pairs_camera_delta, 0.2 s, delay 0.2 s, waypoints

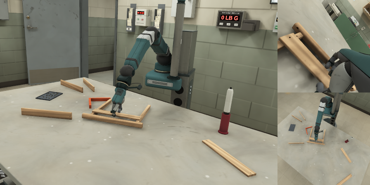R -114 117 1247, -17 94 30, -28 24 -93, 27, tips 16 18 106, 16 76 108, 6 44 74. Base. Camera 501, 6 -95 -29

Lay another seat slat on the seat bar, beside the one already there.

position x=+15 y=-4 z=-1 rotation rx=-14.1 ry=+5.4 rz=+0.7 grip=-1 thumb thumb_x=+0 thumb_y=+1 thumb_z=+0 index index_x=+0 index_y=+1 index_z=-1 middle middle_x=+0 middle_y=+0 middle_z=+0 | base forward=+0 left=+0 turn_left=+0.0
